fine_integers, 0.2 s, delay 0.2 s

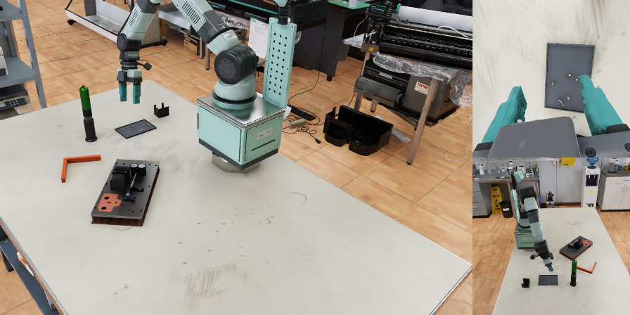R 199 -433 148, 21 22 -95, 23 -96 -17, 65. Camera 1001 1020 933, -59 -60 -54, -74 68 5
19885,-43284,14754,-29071,-3087,-3431,6542

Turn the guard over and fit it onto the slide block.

11212,-46481,14102,-29383,-1573,-5453,7142
